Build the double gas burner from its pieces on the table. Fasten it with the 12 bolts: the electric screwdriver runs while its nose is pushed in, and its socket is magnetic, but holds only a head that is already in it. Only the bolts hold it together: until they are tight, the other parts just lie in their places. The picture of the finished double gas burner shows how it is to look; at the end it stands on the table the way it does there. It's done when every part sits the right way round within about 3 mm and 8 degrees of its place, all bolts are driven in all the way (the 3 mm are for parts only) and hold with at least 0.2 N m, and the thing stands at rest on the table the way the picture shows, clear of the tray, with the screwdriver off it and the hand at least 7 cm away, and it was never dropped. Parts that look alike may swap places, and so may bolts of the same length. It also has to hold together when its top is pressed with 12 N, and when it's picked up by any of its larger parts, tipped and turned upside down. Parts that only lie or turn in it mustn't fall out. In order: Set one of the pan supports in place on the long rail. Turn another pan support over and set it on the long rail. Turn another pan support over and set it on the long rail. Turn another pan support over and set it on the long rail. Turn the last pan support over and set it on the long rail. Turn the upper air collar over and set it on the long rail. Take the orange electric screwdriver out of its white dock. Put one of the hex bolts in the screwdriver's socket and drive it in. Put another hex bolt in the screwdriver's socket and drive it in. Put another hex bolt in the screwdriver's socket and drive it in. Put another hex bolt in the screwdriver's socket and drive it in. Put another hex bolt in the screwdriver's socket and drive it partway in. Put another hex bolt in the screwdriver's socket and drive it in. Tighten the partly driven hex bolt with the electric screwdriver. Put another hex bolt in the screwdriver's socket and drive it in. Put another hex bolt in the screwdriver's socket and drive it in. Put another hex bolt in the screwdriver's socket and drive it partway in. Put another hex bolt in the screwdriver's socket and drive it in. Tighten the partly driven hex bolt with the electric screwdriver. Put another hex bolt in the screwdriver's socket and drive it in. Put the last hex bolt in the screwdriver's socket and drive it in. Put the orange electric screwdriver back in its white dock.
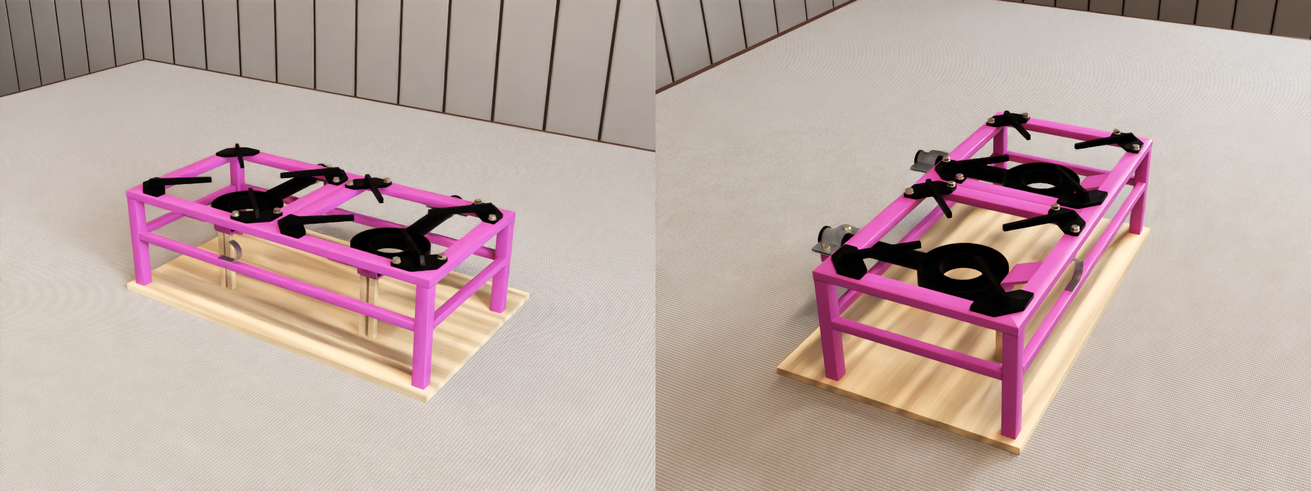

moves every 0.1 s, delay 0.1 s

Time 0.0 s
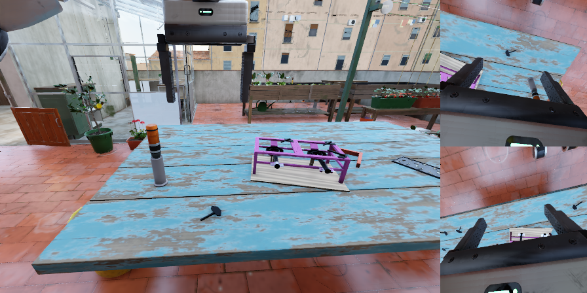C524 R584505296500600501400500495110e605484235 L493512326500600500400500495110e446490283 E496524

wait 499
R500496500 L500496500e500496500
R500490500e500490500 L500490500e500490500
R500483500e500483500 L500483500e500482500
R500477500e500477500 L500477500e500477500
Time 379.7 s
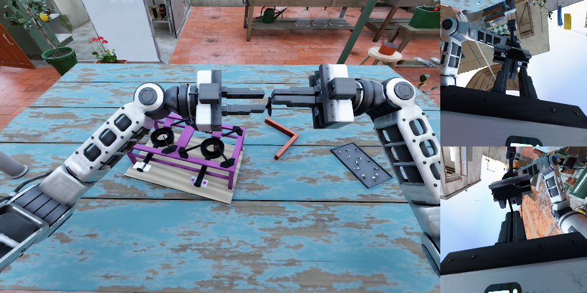C550 R524545320400497498500550413002e598580259 L522550323600499500500450587020e417578277 E500550

L509501500
L505500500
L502500500500500499480
hold
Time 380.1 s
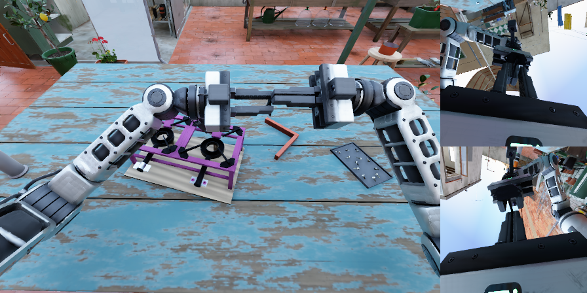C550 R524545320400497498500550413002e598580259 L525551323600499500500450587020e420578278 E500550

hold
R500500500
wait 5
Le516513492
hold
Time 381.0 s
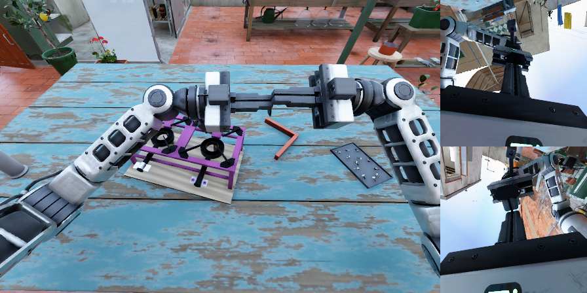C550 R524545320400497498500550413002e598580259 L525551323600499500499450587002e420578278 E500550

hold
hold
R500500500500500500518
R500500500
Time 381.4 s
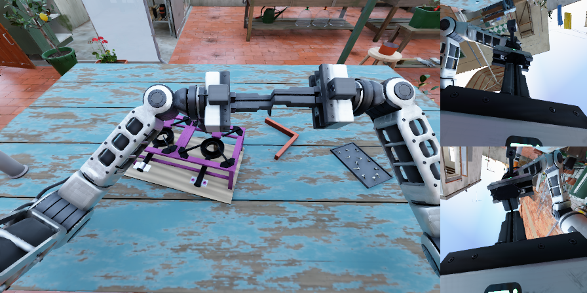C550 R524545320400497498500550413003e598580259 L525551323600499500499450587002e424582276 E500550

hold
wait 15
L499500500
R503500501 L497500500500500501500
R508501501 L493501501
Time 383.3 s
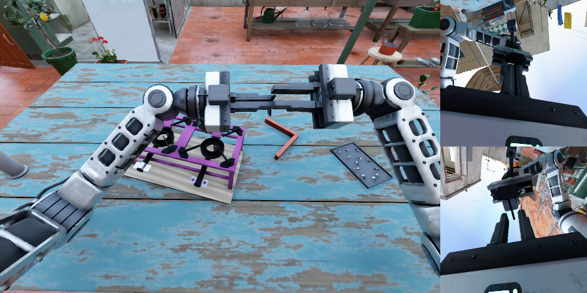C550 R524545320400497498500550413020e598580260 L525551323600499500499450587002e424582276 E500550

R514502500498500499500 L486503503502500505500
R519503499495500498516 L478507506503501509500
R526506498489500496500 L469511510505501515500
R531509496483500493500 L463516513507501521500
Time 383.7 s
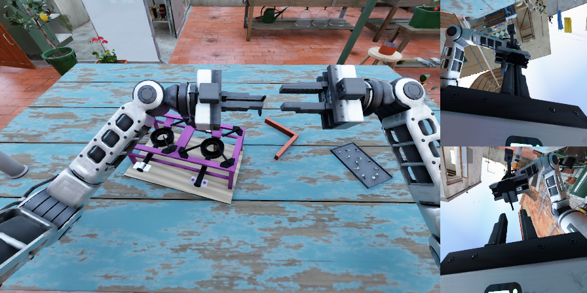C550 R529546320400498498501547412037e600578258 L519552324600506500503448586002e419579277 E500550

R534512493476501490500 L457518516509502527500
R535515490470502488500e532473481 L454520519510504530500
R536517489467504487500 L452520520510505531500
R536518489466506487500 L452520520509505531500
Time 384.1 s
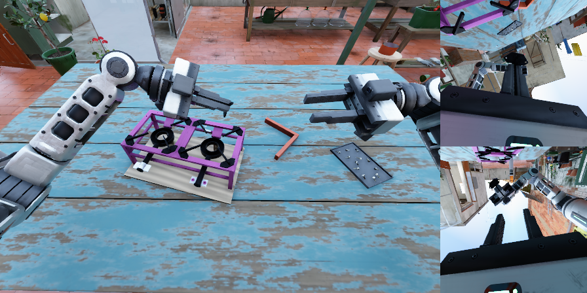C550 R544551317401511498503515401036e612570252 L502560331591541499526443578002e408567282 E500550

R535518489466507487500 L451519520508506531500
R535518490466508487500e522463483 L450518520507507531500
R536517490467510486500 L450517520506509531500
R537517489468512486500 L450517519506509531500
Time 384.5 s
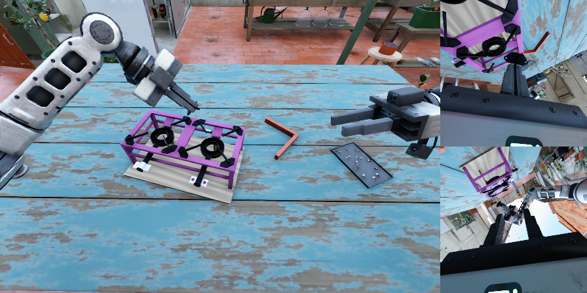C550 R559558312404529498491465407036e622555243 L481568339563577500557454568002e404553288 E500550

R537518489468514487500 L451516519505509531500
R536518489469515487500e509463487 L453516518504509530500
R536518489470516486500e505478489 L460517516502508526500
R537518489471517486500 L467518513501507520500
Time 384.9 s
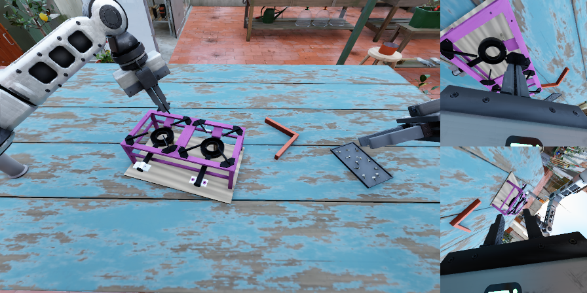C550 R575566308412547499464431437036e628538236 L460575347523597500581481556002e405543292 E500550

R538518489471519487500 L478516509501505514500
R539516490472521487500 L487512506501503508500
R539517489473522487500 L495510503501501504500
R539517489474523486500 L499507501
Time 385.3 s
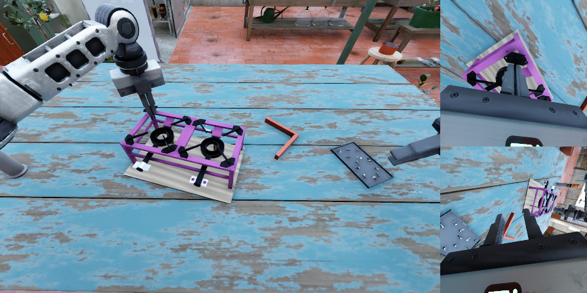C550 R591573303423563499438424484036e629537232 L449581351501600500587499549002e407541294 E500550

R539518489476524486500
R539518489477526486500 L500501500
R538517488478527487500
R537517488479528487500e499501492
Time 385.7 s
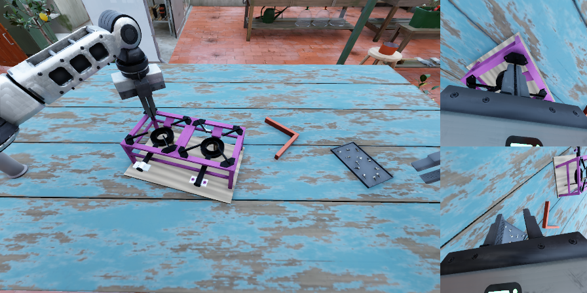C550 R608580298437577499427441535036e628539229 L449583352500600501587500549002e407542294 E500550

R538517488481529486500
R538516488482530486500
R538517488484531487500
R539517488485531487500
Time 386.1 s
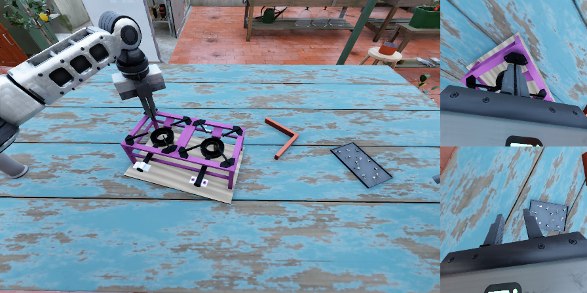C550 R624588293452588499443471577036e628541226 L449583352500600501587500549002e407542294 E500550

R539516489487532487500
R539515490488533487500e500497496
R539515489490533487500
R539515489491533486500
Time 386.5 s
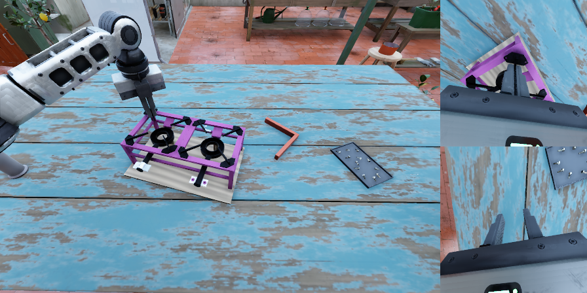C550 R641594288469595499484496599036e627541223 L449583352500600501587500549002e407542294 E500550

R538515488493534486500
R537514488495534487500
R534512490497531488500
R529510492498526490500
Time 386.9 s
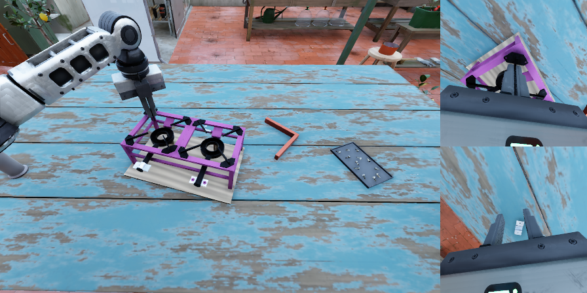C550 R657601283488599499533505594036e627542222 L449583352500600501587500549002e407542294 E500550

R521508494499519493500
R514505496500512495500
R507502498500505497500
hold
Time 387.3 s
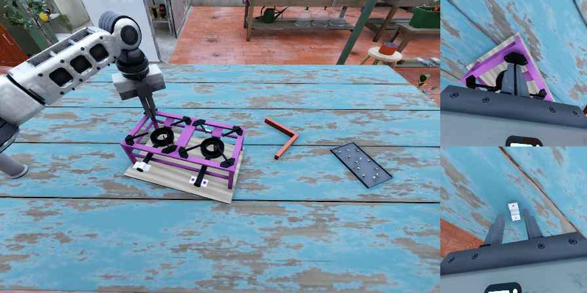C550 R667604280499600499560501580036e627543222 L449583352500600501587500549002e407542294 E500550

R500500500500500500500
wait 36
L500501500
L501504501
L501507502
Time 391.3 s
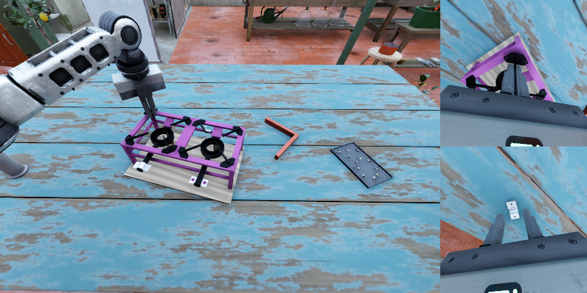C550 R668604280500600499561501579036e627543222 L449583352500600501587500549002e407542294 E500550

L500507501
L500505500
hold
L500501500
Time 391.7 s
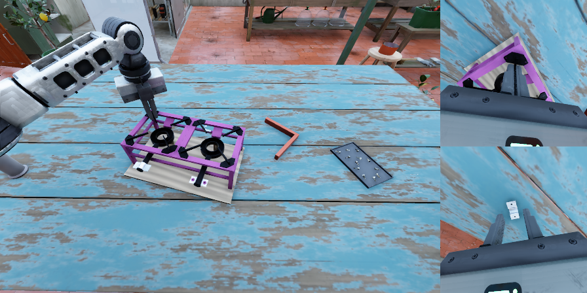C550 R668604280500600499561501579036e627543222 L449586352500600501587500549002e407543294 E500550

hold
hold
hold
hold
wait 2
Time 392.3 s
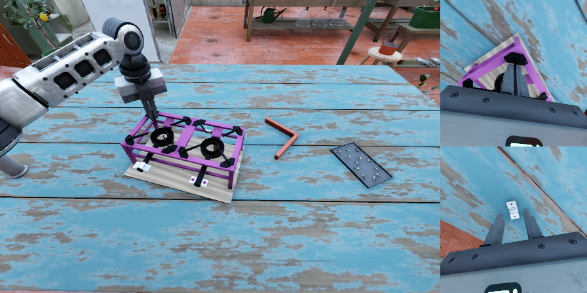C550 R668604280500600499561501579036e627543222 L449586352500600501587500549002e407543294 E500550

hold
hold
hold
hold
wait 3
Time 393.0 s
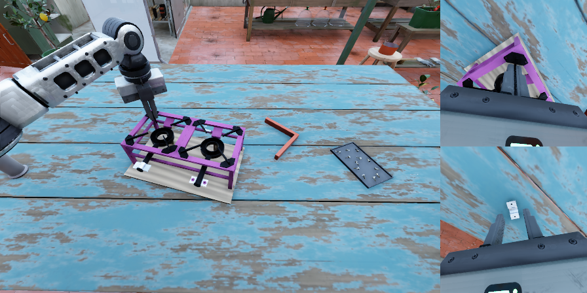C550 R668604280500600499561501579036e627543222 L449586352500600501587500549002e407543294 E500550

hold
hold
hold
hold
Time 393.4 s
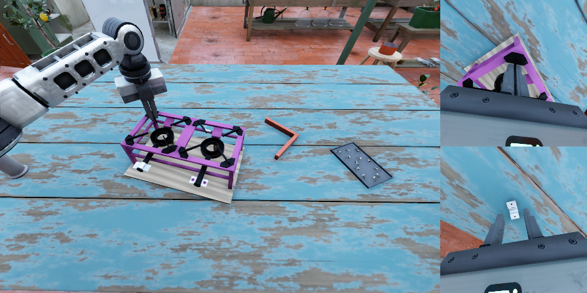C550 R668604280500600499561501579036e627543222 L449586352500600501587500549002e407543294 E500550

hold
hold
hold
hold
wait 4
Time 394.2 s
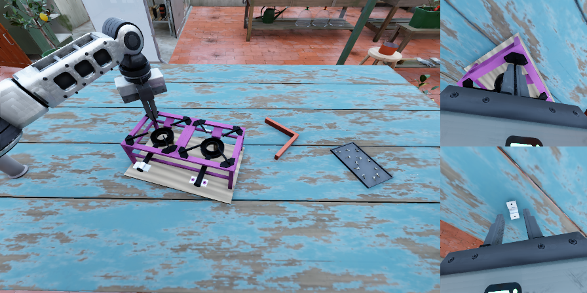C550 R668604280500600499561501579036e627543222 L449586352500600501587500549002e407543294 E500550

hold
hold
hold
hold
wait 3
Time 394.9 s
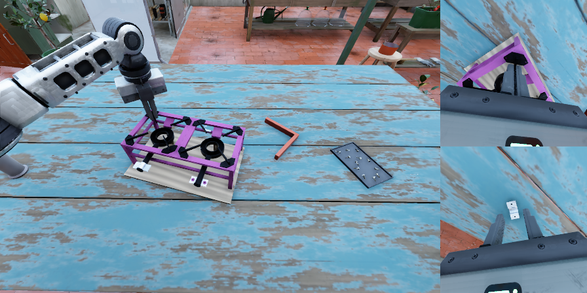C550 R668604280500600499561501579036e627543222 L449586352500600501587500549002e407543294 E500550

hold
hold
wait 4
L500501500499500500514
L500501500499500500512
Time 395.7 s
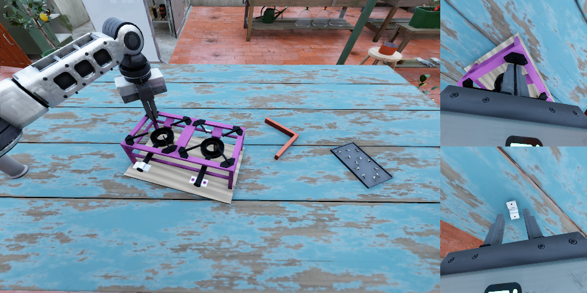C550 R668604280500600499561501579036e627543222 L449586352500600501587500549002e407543294 E500550

hold
hold
hold
hold
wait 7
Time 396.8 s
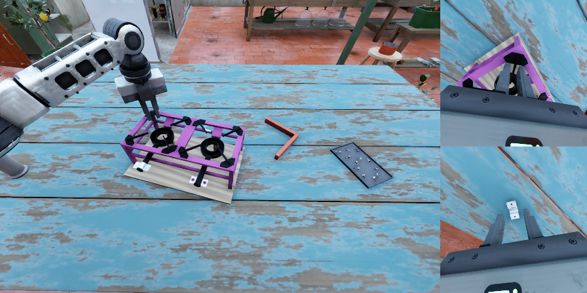C550 R668604280500600499561501579036e627543222 L449586352500600500587500549014e408543294 E500550

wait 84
R500501500
R499504500
R499507500
R499511500
R500513500
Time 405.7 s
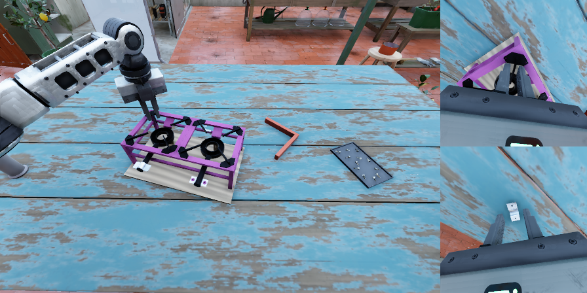C550 R667606280500600499561501579036e627543222 L449586352500600500587500549014e408543294 E500550

R500512500
R500508500
R500504500
R500501500500500500464
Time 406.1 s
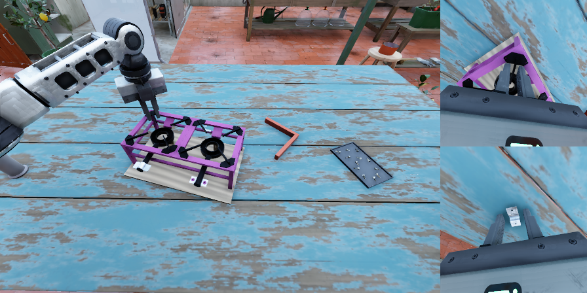C550 R667611280500600499561501579036e627544222 L449586352500600500587500549014e408543294 E500550

hold
hold
hold
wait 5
Re491529502
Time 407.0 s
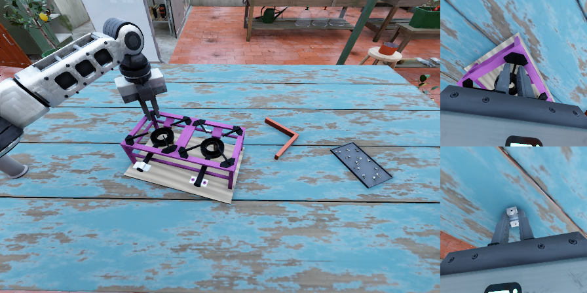C550 R667611280500600499561501579018e627544222 L449586352500600500587500549014e408543294 E500550

hold
hold
hold
hold
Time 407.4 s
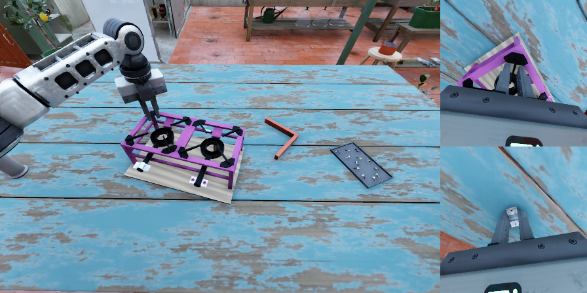C550 R667611280500600499561501579018e624551223 L449586352500600500587500549014e408543294 E500550

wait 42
R500498500 L500498500
R500495500 L500495500
R497490501500498501500 L501491500501498499540
R491486502500496503500 L504487498500494497540
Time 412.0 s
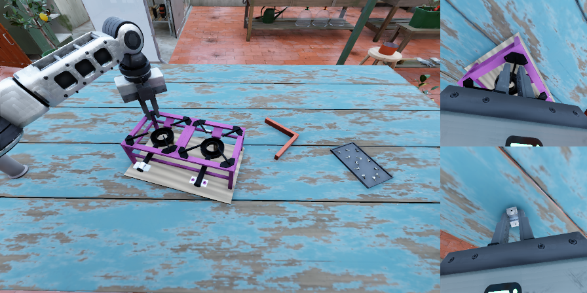C550 R667610280500600499561501579018e625551223 L449585352500600500587500549014e408543294 E500550

R481483505501492506500 L508485496499487495539
R470481508502488509500 L513486495499480493500
R459481512503484512500 L517489494498474490500
R452482516504480515500 L519492492496469488500
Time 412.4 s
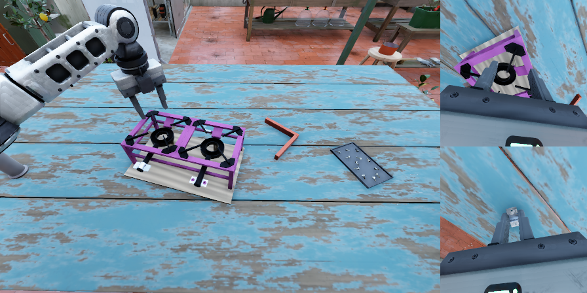C550 R659603282492600500551504586018e624551222 L452580351507600500576495564058e407542294 E500550

R448483518506479516500e501500504 L520494492494466487500
R447483517507479516500e502496502 L520494492493465487500
R447482516508479516500e502494502 L521493491491466487500
R447481516510480516500 L521493491489466487500
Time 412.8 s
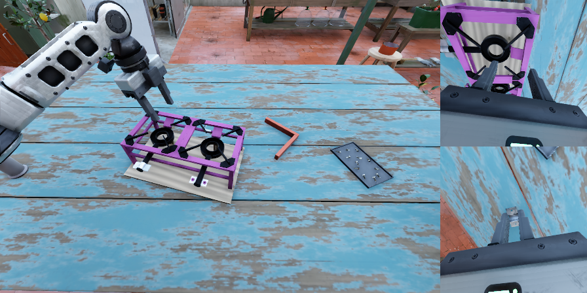C550 R638596289471596502523505597018e625550223 L461576347525597500536490593058e406546292 E500550

R447481516511480516500 L521493492487467487500
R447482516512481516500e499504506 L522492492486468487500
R447482516514482516500 L522492493484468487500
R447482516515482516500 L522492493483469487500
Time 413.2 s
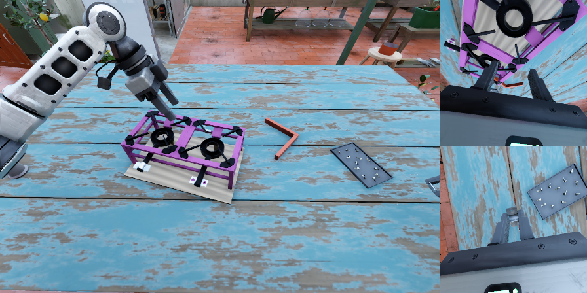C550 R616588296449586504494491599018e625551225 L470573344543590500487506599058e406551290 E500550

R447482516516483516500 L522493493482470486500
R447482515517484515500 L521493492480471486500
R448481515518485515500 L521492491478472487500
R449480516518486515500 L521492492477473487500
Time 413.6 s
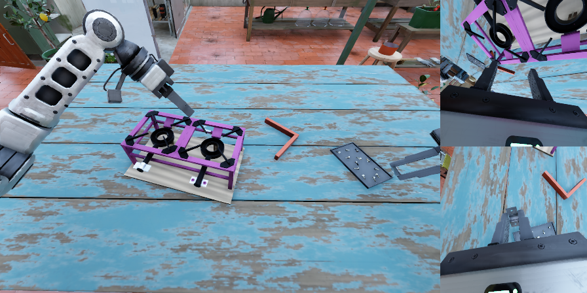C550 R593581302430571507474466590018e623556228 L479570341560580500451537579058e407557288 E500550

R450479516519487515500 L521491492476474487500
R449479516520488515500 L520491492475476487500
R448479516521489515500 L520491491474477487500
R448479517521491515500 L520492491472478487500
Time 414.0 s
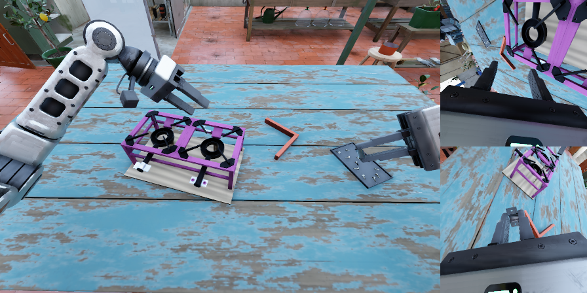C550 R572572309415553508467437570018e619564235 L488566337574567500438569537058e408562286 E500550

R448479518522492515500 L520491492471479486500
R449479518523493515500 L520492492471481486500
R450480518523494515500 L520492492470482487500
R450480518523496515500 L520491492469484487500
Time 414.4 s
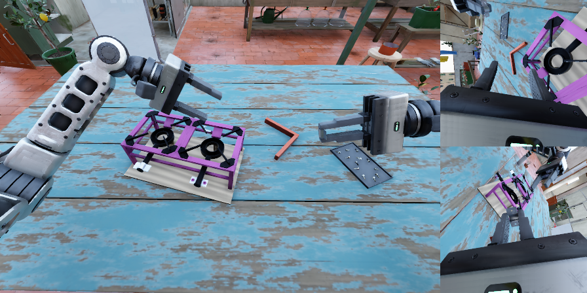C550 R550563316405531509476412542018e609575245 L496562334586550500450585486058e411568282 E500550

R453481517522497513500 L520491492468486487500
R459484514519499511500 L520491492467487487500
R468488510515499510500 L519491492467488487500
R478491507511500507500 L518490492466490487500
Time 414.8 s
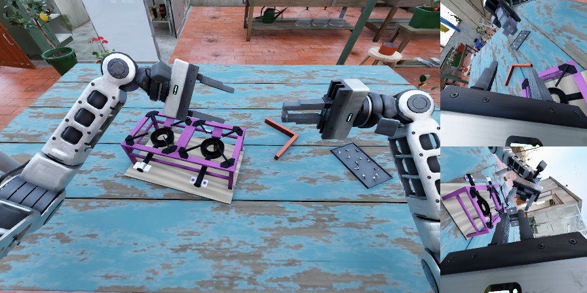C550 R530555322401509510492401511018e595584254 L505559330594533500474574438058e414574279 E500550

R488494505506500504500 L518490492466492487500e508511493
R495497502 L518490491466494487500
L517491491467495487500
L515492493471497489500
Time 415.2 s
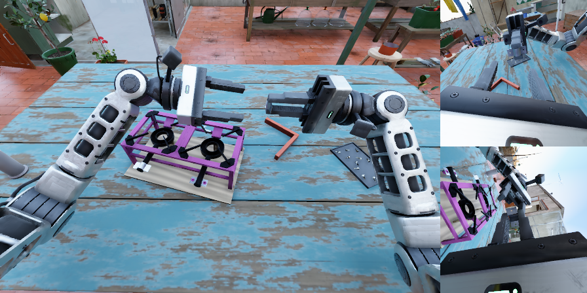C550 R523553324400501510499400500018e589587257 L513554327599514500495537407058e418579276 E500550

L512494494477499491500
L509497496484499494500
L505498498491499497500
L502499499497500499500
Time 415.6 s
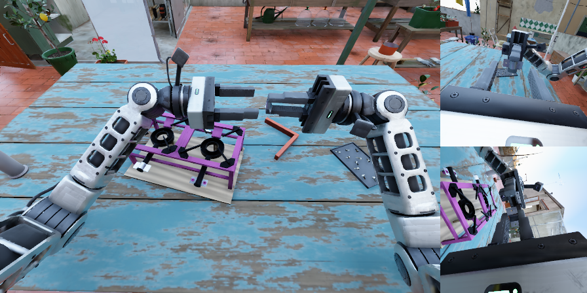C550 R523553324400501510499400500018e589587257 L518552324600500500500503400058e422583273 E500550

hold
hold
hold
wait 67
L503501501
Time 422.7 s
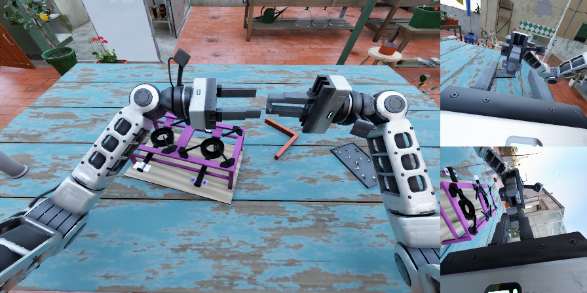C550 R523553324400501510499400501018e589587257 L519551324600499500500500400058e422583273 E500550

L507503502499501499500
L511504502
L513504501
L512502500
